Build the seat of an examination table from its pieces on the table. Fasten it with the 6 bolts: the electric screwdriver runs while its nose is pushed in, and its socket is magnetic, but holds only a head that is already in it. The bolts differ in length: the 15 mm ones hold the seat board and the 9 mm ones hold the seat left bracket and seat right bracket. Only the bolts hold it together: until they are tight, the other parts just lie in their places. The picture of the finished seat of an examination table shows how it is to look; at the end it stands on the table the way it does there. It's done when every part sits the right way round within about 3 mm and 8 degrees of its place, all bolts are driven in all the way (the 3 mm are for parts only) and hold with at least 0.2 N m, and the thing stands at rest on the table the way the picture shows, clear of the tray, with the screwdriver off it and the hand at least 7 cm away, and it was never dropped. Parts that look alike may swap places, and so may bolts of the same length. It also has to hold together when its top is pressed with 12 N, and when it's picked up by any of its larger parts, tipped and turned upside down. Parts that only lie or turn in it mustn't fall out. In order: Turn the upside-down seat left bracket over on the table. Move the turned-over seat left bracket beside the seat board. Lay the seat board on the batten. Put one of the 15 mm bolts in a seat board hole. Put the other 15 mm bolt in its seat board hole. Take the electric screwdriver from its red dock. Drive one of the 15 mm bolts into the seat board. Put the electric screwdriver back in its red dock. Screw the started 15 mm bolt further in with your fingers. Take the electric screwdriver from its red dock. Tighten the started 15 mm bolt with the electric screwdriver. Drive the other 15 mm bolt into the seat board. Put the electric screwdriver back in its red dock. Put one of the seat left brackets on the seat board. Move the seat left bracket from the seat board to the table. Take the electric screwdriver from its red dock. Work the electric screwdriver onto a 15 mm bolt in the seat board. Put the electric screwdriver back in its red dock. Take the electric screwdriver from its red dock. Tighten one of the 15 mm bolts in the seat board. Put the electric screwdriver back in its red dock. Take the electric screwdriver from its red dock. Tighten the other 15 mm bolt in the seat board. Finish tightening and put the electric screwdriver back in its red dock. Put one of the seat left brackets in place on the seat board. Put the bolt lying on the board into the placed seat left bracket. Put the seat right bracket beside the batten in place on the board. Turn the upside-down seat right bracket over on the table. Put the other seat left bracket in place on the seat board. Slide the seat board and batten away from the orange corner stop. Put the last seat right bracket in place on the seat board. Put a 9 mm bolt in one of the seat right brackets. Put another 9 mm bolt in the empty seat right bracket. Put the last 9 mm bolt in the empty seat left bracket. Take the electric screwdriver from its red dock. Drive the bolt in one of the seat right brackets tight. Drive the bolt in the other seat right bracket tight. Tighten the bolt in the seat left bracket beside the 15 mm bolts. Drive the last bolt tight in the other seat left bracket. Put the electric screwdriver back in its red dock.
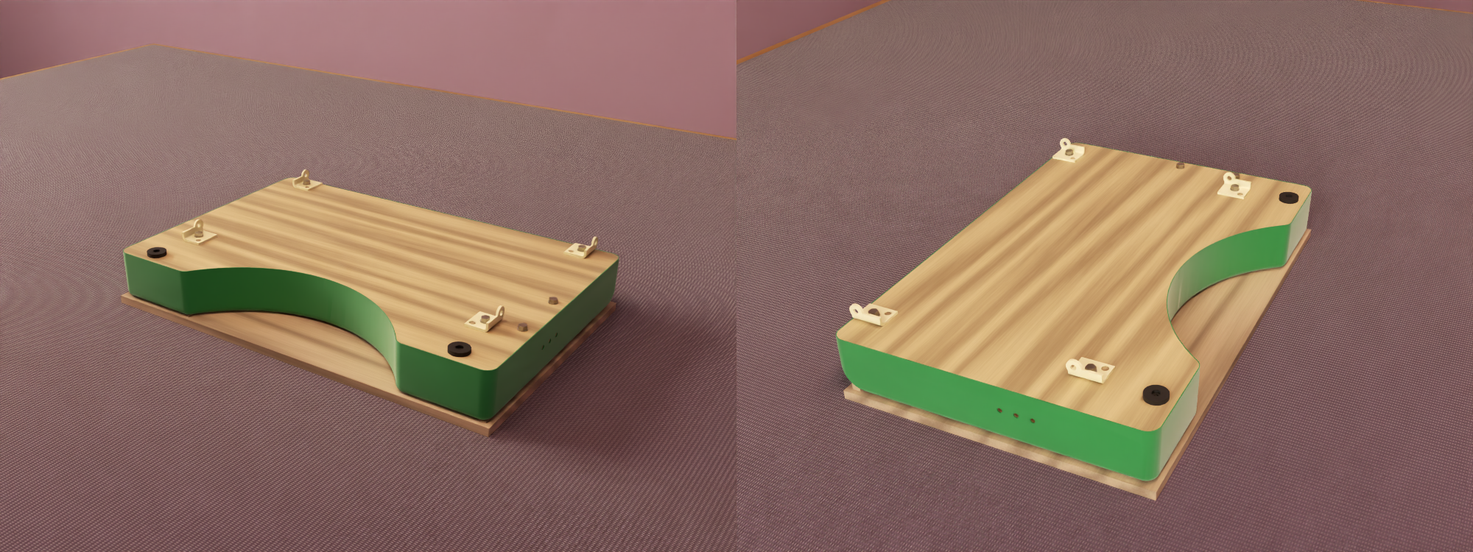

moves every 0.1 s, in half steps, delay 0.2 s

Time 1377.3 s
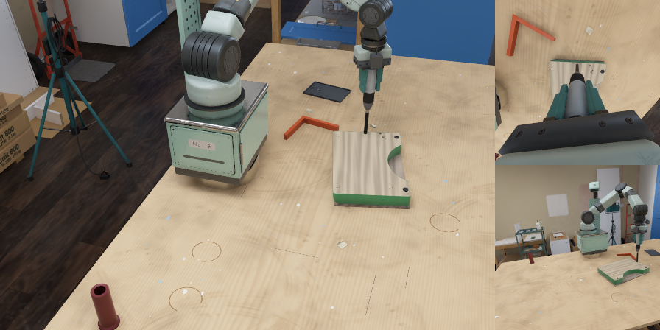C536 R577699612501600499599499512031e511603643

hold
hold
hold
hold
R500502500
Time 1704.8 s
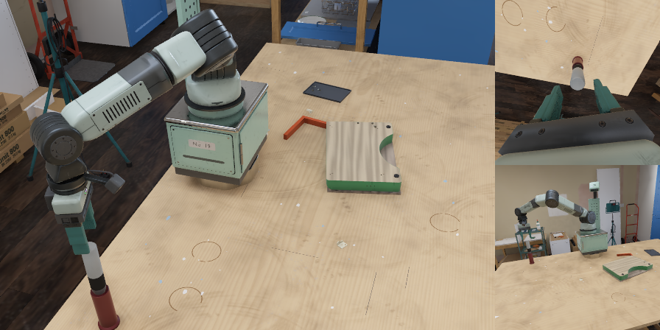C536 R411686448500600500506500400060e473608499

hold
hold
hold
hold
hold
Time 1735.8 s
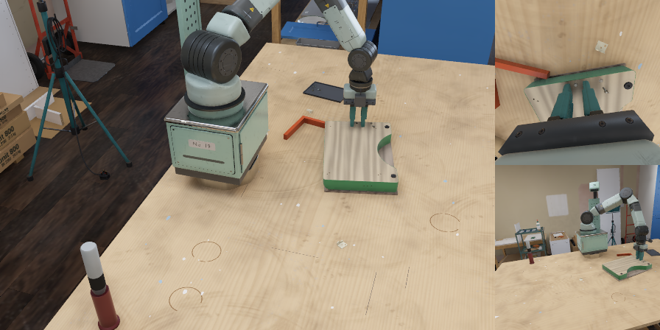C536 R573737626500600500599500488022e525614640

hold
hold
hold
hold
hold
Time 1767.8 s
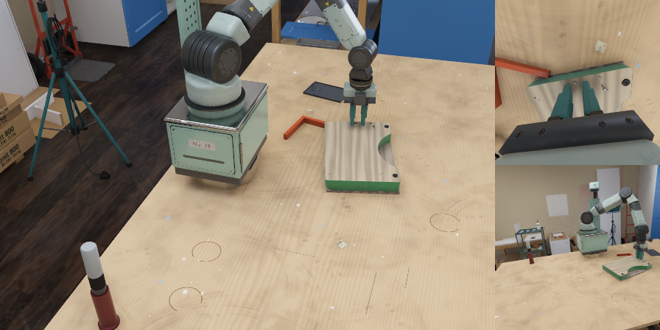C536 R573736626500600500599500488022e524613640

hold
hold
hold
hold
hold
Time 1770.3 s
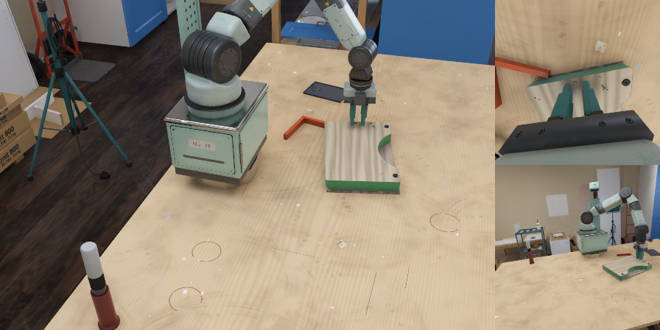C536 R573736626500600500599500488022e524613640

hold
hold
hold
hold
hold
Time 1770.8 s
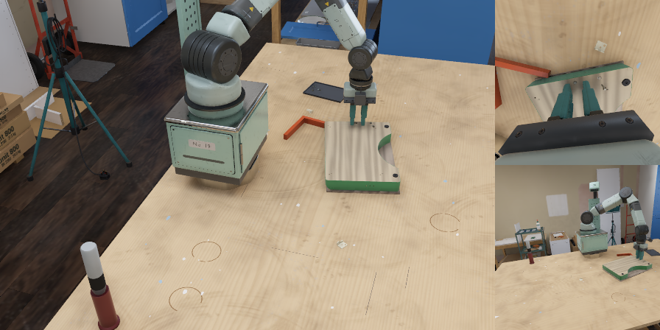C536 R573736626500600500599500488022e524613640

hold
hold
hold
hold
hold
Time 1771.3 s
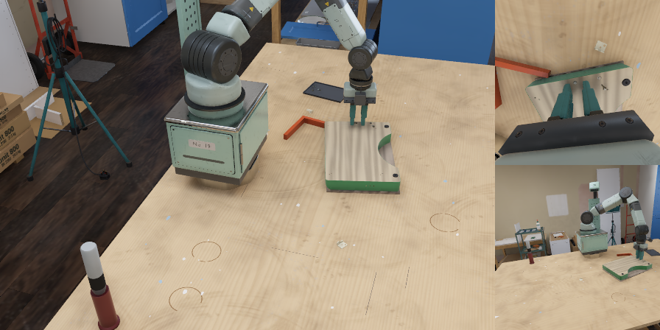C536 R573736626500600500599500488022e524613640

R500498500
R499482498
R495460493500500500505
R476444474
R453442451500502500503
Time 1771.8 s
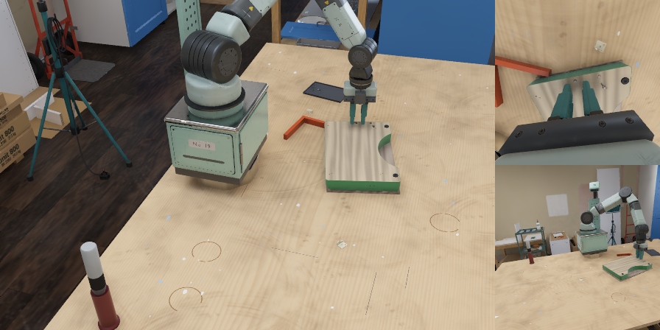C536 R573732626500600500599500488022e523610639

R437454431500504500500
R434470420500504500500e489442455
R431478412500504500500
R432478409498504501505
R438474403499506503500
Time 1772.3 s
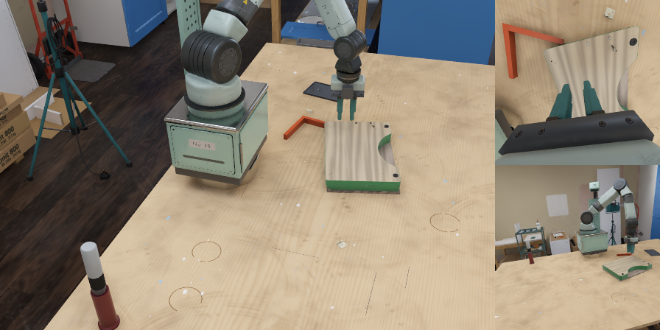C536 R558721608501600501599499485025e519594629

R447474398499506503507
R460476398500504500500
R465476396500504500500e510472431
R471478394
R472480391498504501504
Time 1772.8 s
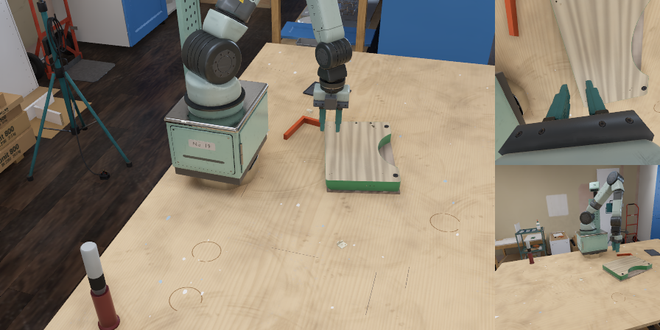C536 R545715583500600500598500481032e520583609

R473480388498504501500
R472482389498504501500
R467482395
R459482402500504500500e502492440
R450482405
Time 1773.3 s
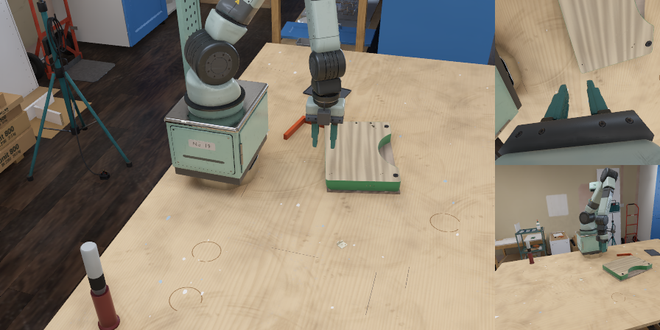C536 R537710554500600500598500478036e522579591

R442482406500504500504
R434484409
R428486415499502503505
R420486416499502503500
R416484419498504501500
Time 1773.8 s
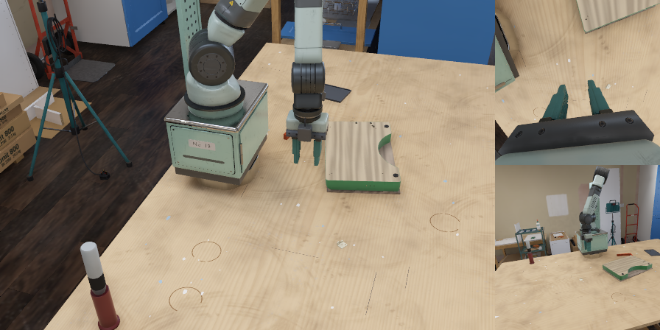C536 R522705531500600500597500476041e520577573

R413486427
R409486434500504500503e477498440
R404486445
R399484453
R394482463499504503500
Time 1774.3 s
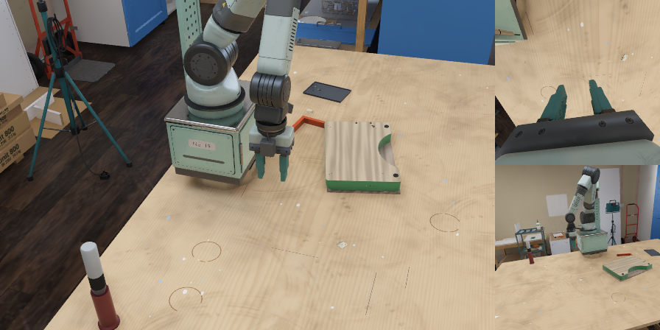C536 R499701513500600500596500473044e512575557

R393480468499504503504
R394478465500504500500
R399478461500504500500
R401476454501506502500
R401476448501504502504
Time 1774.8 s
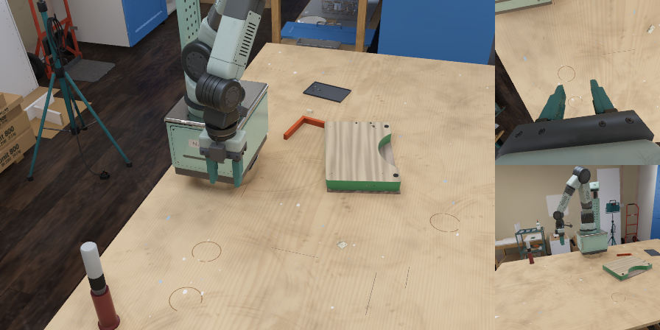C536 R471696504500600500595500470048e500574546

R400476440501504502500e475520441
R407478433498504501500
R417480427498506501500
R422478423
R425478418500504500500
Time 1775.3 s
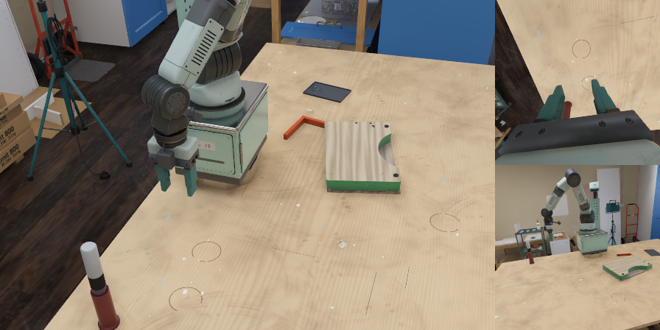C536 R447690488500600500594500466052e492578531

R429480419500504500500e471542436
R427480418500504500500
R423478415498504501500
R424478417498504501500
R426476416500504500500
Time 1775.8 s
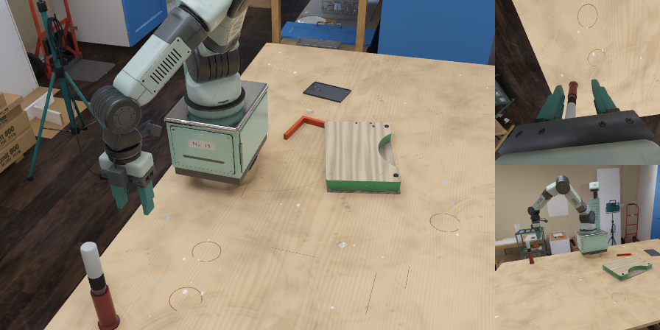C536 R428684467500600500593501463052e483589515

R434480426500504500500
R441486434
R461504454498502501500
R479518476
R492520490
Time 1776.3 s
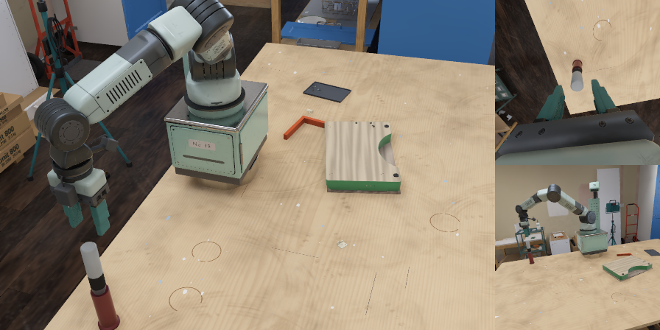C536 R412680450499600501592501460052e469600504

hold
hold
hold
hold
hold
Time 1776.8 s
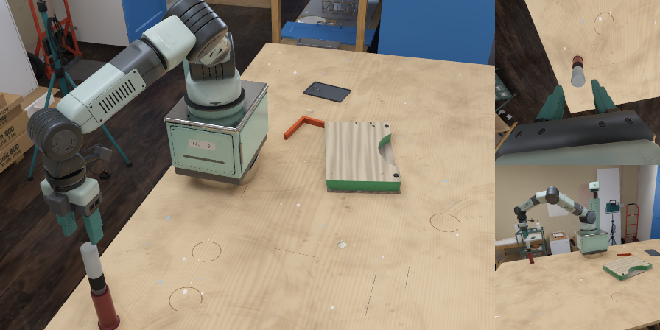C536 R411683448499600500592501460052e468602503

hold
hold
hold
hold
hold
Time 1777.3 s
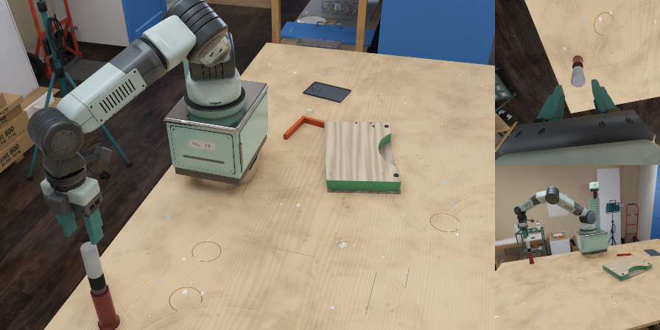C536 R411683448499600500592501460052e468602503

hold
hold
hold
hold
hold
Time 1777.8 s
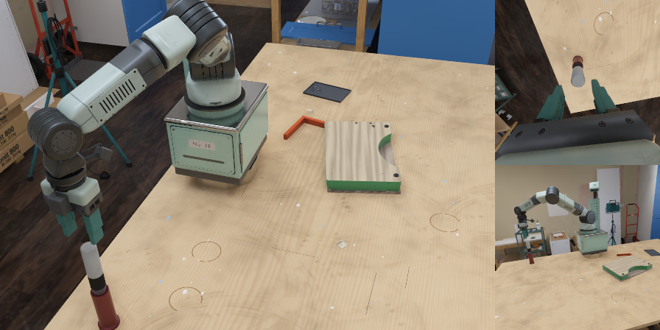C536 R411683448499600500592501460052e468602503

hold
hold
hold
hold
hold
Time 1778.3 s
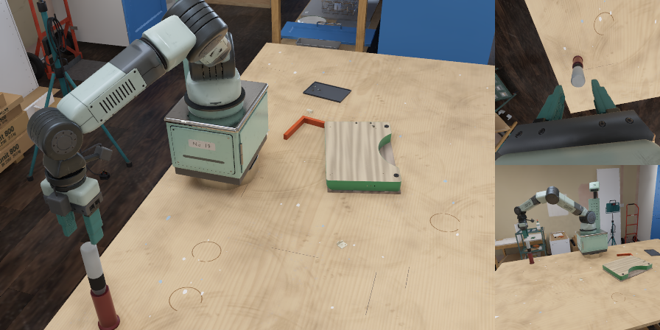C536 R411683448499600500592501460052e468602503

hold
hold
hold
hold
hold
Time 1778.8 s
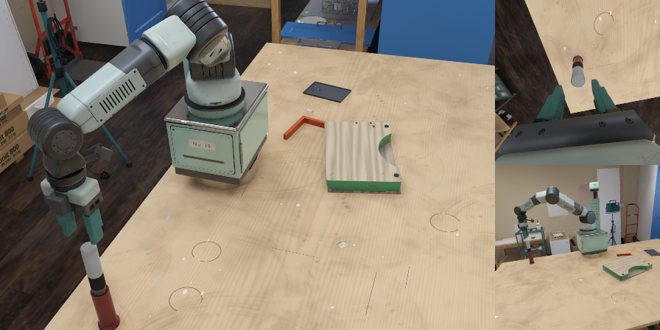C536 R411683448499600500592501460052e468602503

hold
hold
R500500500500500500496
R503516501e506510494
R504538501
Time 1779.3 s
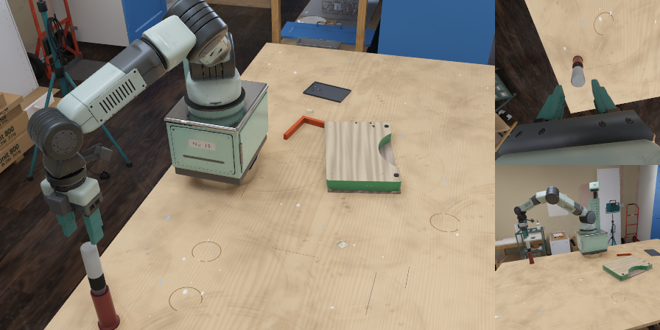C536 R411683448499600500592501460052e468602503

R504560501
R501570502
R499574503
R500572500
R500562500
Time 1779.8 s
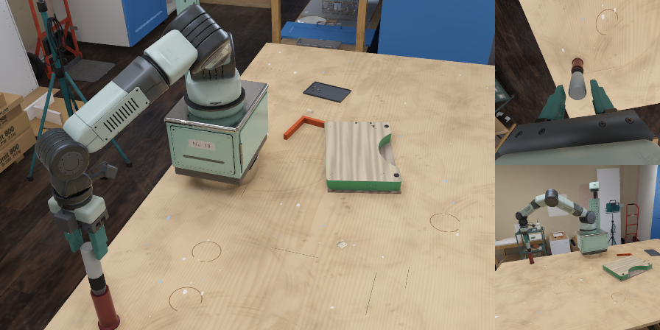C536 R411697449499600500592501460048e468608499

R500546500
R500526500
hold
hold
R500500500500500500460
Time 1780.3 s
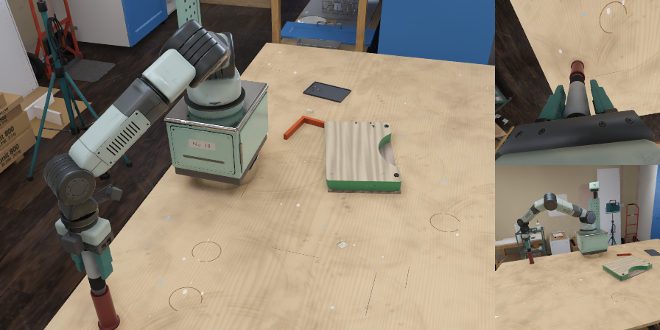C536 R411707449499600500592501460048e467613497

R500500500500500500460
R500500500500500500460
R500500500500500500467
hold
hold
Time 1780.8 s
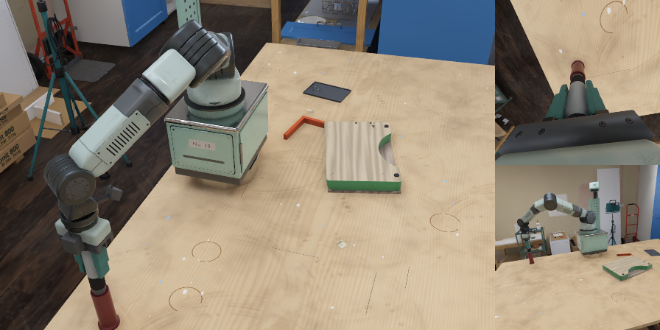C536 R411707449499600500592501460032e467613497

hold
hold
hold
hold
hold
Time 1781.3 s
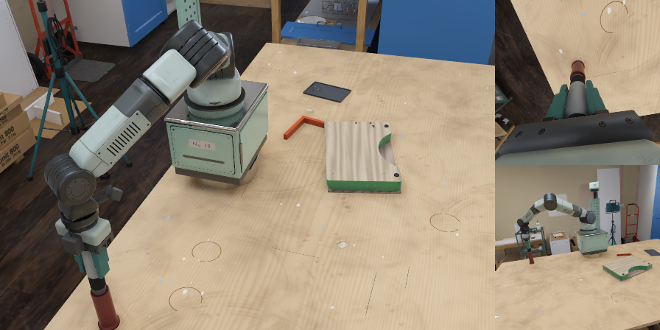C536 R411707449499600500592501460032e467613497

hold
hold
hold
hold
hold
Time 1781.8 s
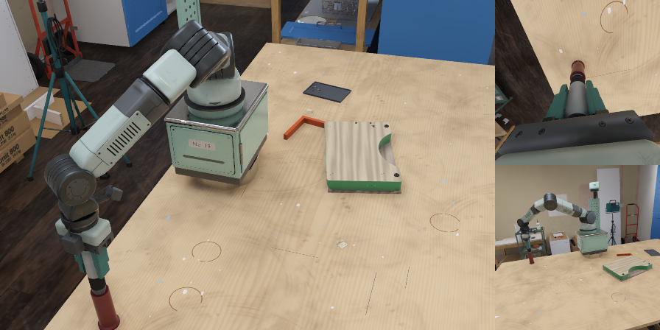C536 R411707449499600500592501460032e467613497

hold
hold
hold
hold
hold
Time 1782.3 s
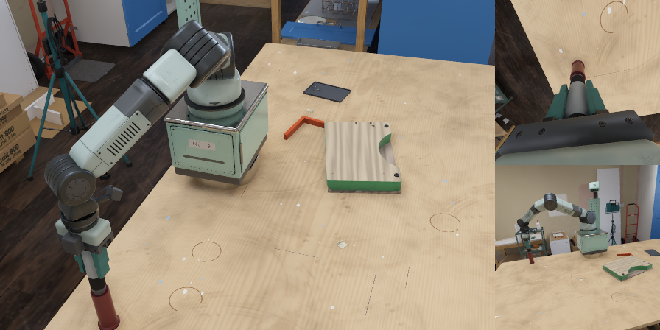C536 R411707449499600500592501460032e467613497

hold
hold
hold
hold
hold
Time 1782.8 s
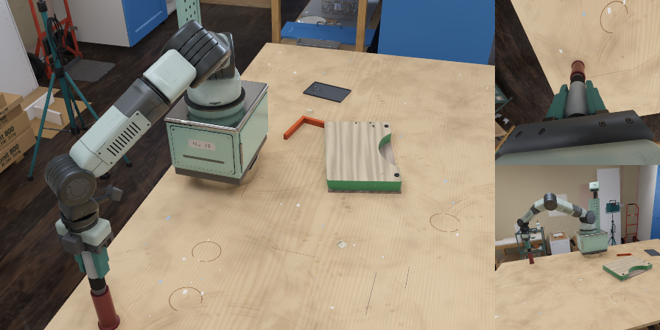C536 R411707449499600500592502460032e467613497

hold
hold
hold
hold
hold
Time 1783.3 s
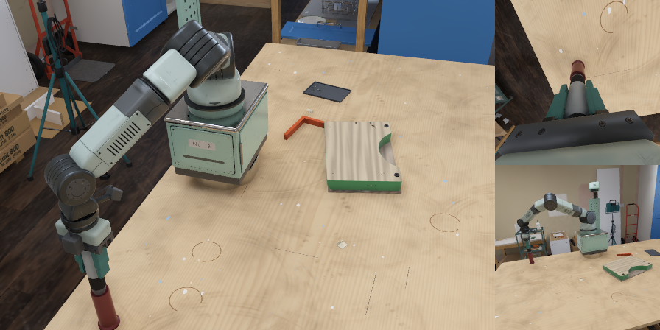C536 R411707449499600500592502460032e467613497

hold
hold
hold
hold
hold
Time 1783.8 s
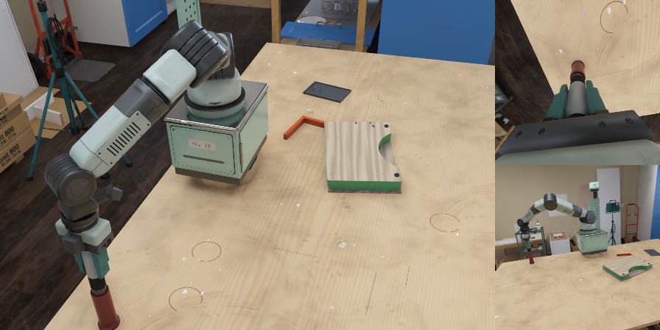C536 R411707449499600500592502460032e467613497

hold
hold
hold
hold
hold
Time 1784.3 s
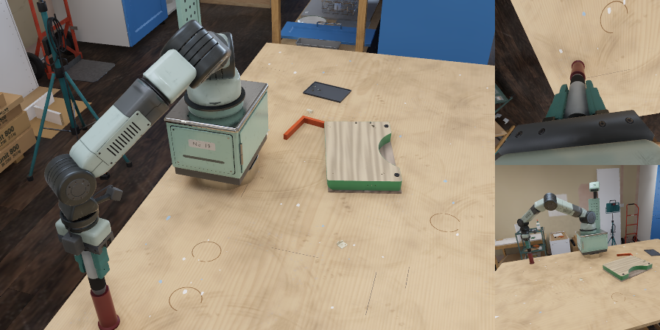C536 R411707449499600500592502460032e467613497

hold
hold
hold
hold
hold
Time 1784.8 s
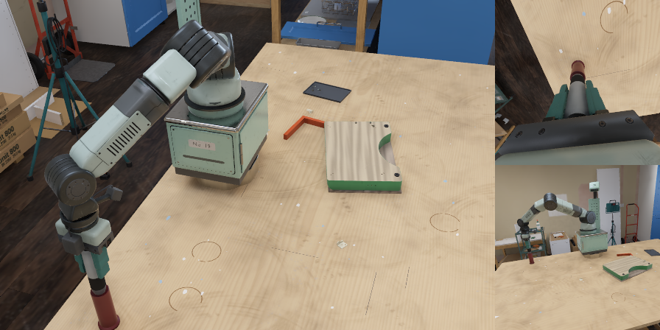C536 R411707449499600500592502460032e467613497

hold
hold
hold
hold
hold
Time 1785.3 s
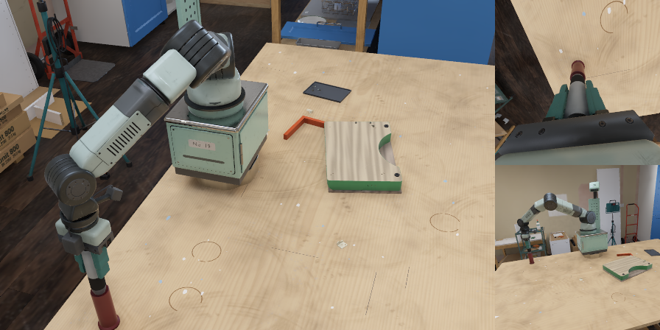C536 R411707449499600500592502460032e467613497

R502496499
R502478499e503492503
R499454498
R497420497
R497396497
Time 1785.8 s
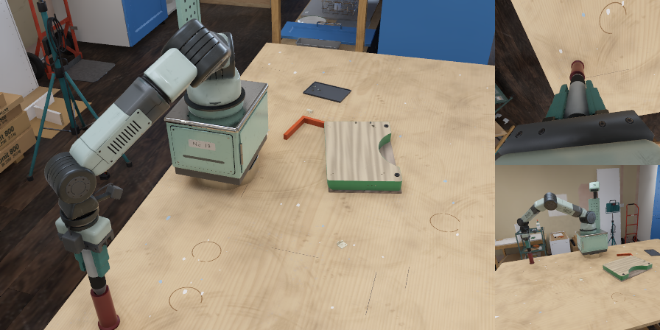C536 R411703448499600500592501460032e468611497

R499382498
R505390507e510454528
R528422532
R555456559
R570486579
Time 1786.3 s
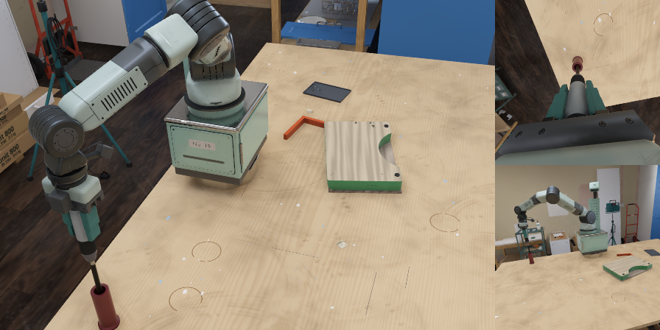C536 R413678451499600500592501460032e471599505

R572502585
R577506587e561448565
R579504587
R579504587
R576504583
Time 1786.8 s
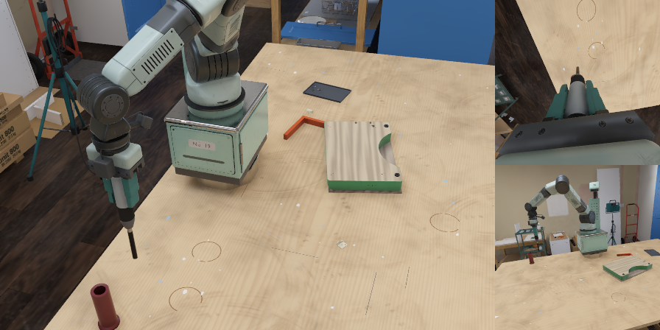C536 R432678472499600500592501460032e487583522

R577504581
R579504580500502500500e533464582
R580506576
R584506576
R587506573
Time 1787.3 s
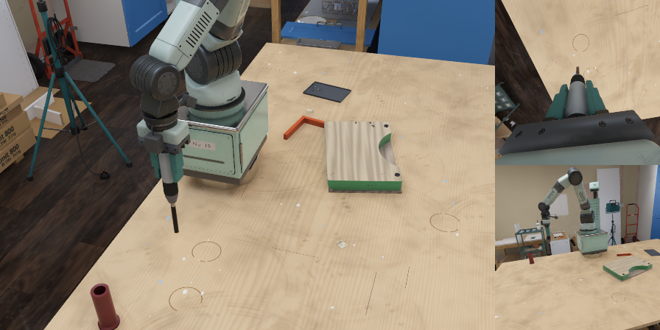C536 R452680492499600499591501459032e496573543

R592506569
R598506561e525488578
R604504555
R607506545
R609506540
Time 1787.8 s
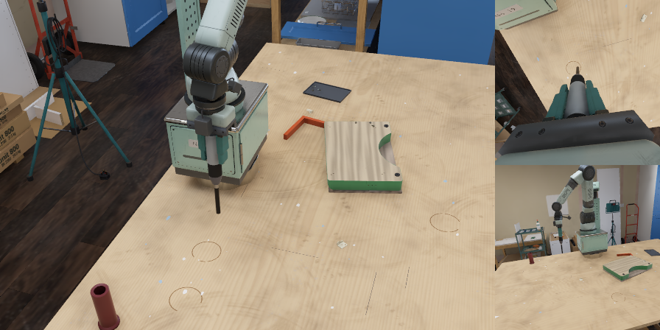C536 R477681509499600500591501459032e501568565

R610506542
R605504546
R598502555e532516572
R590500562501502497500
R585502572
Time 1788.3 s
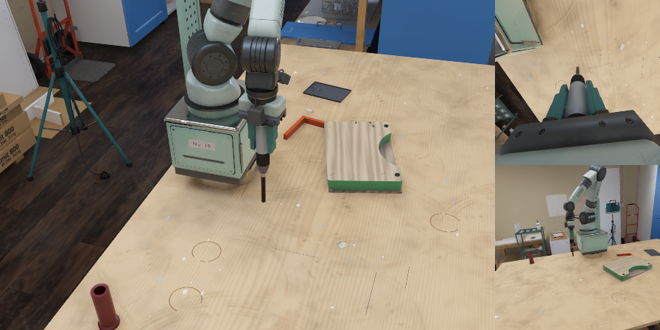C536 R503683521499600500591501459032e510571583

R584504581
R580504584
R575504588
R569506592
R562508597e484528588
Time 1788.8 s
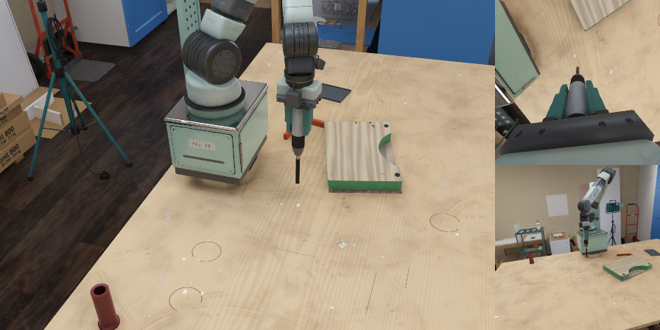C536 R524684541500600500591500458032e511576605

R552506605
R542504606500500500500
R533502607
R532504610
R535504606
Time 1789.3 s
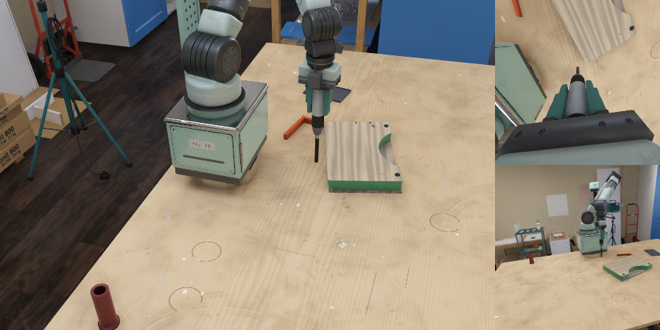C536 R537686568500600500591500458032e503582627

R542504606e461534563
R545504605
R551506603
R560506598
R567506595e503544537
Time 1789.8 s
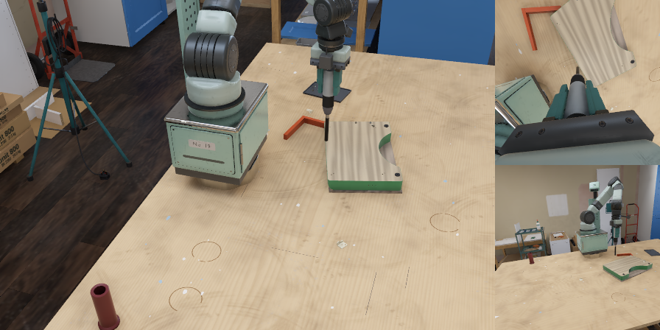C536 R547688595500600500591500458032e493591642

R573506593
R574508589500502500500
R570510577
R561516564
R539524539
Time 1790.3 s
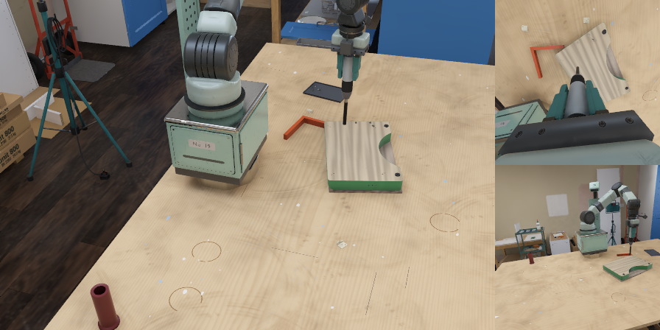C536 R565690618500600499590500457032e496601650

R518528521e516526509
R506518506
hold
R501498497
hold
